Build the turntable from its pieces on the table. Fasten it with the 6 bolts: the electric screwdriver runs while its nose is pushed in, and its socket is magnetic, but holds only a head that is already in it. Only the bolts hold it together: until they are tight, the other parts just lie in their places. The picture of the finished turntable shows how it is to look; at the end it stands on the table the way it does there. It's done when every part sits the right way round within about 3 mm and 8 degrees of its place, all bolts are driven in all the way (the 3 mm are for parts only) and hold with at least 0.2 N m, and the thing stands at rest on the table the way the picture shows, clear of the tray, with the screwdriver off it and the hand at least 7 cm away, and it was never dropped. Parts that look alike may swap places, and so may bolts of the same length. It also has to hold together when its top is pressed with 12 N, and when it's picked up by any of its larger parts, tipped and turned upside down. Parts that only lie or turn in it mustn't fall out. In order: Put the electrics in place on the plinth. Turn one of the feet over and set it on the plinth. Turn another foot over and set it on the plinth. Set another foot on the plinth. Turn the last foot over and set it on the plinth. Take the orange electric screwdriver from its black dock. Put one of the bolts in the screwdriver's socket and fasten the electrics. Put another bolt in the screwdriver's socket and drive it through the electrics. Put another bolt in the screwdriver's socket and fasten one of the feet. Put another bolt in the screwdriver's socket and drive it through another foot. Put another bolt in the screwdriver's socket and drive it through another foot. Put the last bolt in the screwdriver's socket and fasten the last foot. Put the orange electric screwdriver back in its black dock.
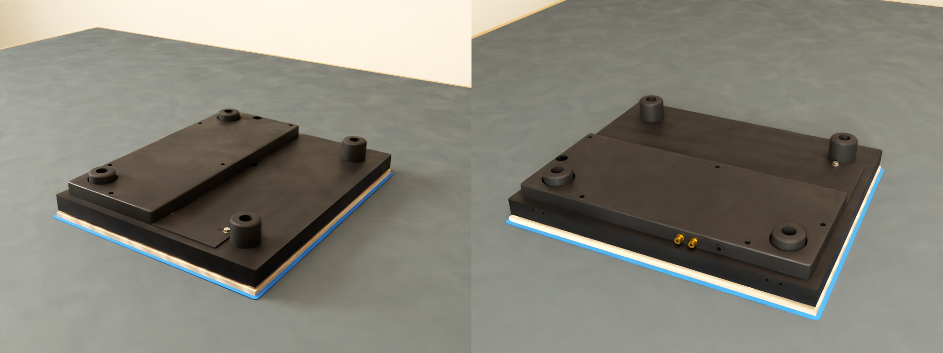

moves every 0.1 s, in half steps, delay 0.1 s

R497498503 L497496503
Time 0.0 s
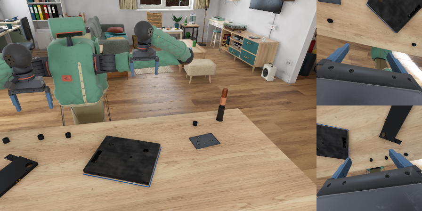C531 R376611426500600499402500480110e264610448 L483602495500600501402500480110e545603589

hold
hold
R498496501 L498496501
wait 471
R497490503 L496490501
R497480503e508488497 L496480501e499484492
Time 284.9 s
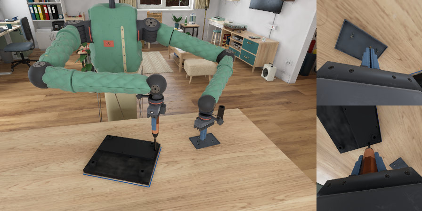C531 R499641442498600500525501597031e374585461 L561681466502600492420497441002e612603585

R526414514 L462478483469514490500
R533414516 L460478482467516490500e501502502
R538410517 L456478484467516490500
R536410517 L454476484467516490500
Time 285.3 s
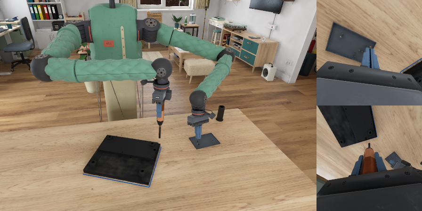C531 R506623445498600500525500597031e380576461 L554677462507595469413491451002e612602587

R531420517 L454478484467514490500
R527438516 L456476484467514490500
R521458512 L455476482464516489500
R512480511 L456476484466516488500
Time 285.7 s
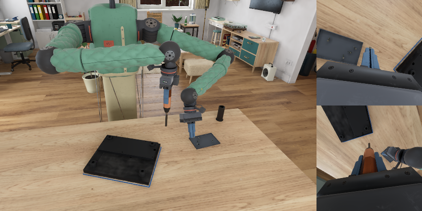C531 R512610448498600500525501597031e387569462 L543672458510582444407487466002e612605589

R504494505 L457476485467516490500
R501502504 L457476485467516490500
R499502503 L455476486464516489500e491522499
R497500503 L453474487464514489500
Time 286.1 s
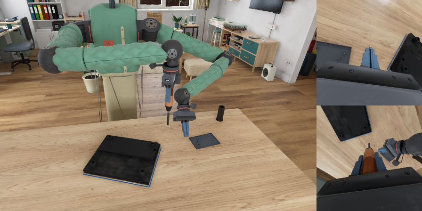C531 R513611449498600500525500597031e388569462 L536668454508568427403488478002e611608590

R496498501 L455474486467514490500
L455474486467516490500
L456472488467516490500
R499496503 L454472489465516491500
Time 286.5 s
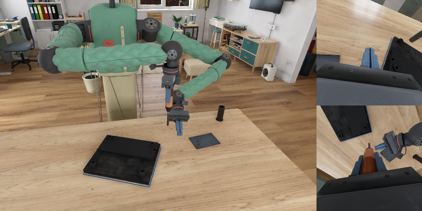C531 R513611449498600500525501597031e388569462 L527663451503548412401491491002e609614590

L454472489465514491500e485536495
L456474490467514490500
L459478493471512491500
L466482495478510493500
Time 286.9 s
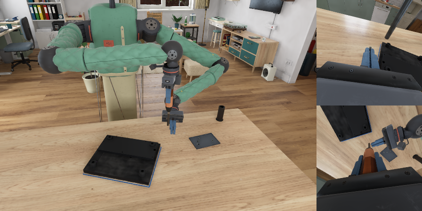C531 R513612449498600500525501597031e388569462 L518658449497527404400497503002e606621590

L478488497485508495500
L487492500490504497500
hold
hold
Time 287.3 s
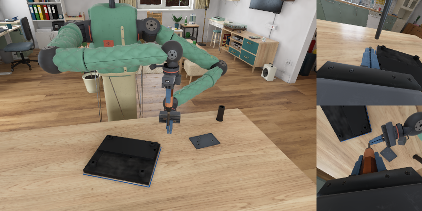C531 R513612449498600500525501597031e388569462 L515657449494520402400500506002e605624591

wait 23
R498496501
R498500501
R501504502
R503508503
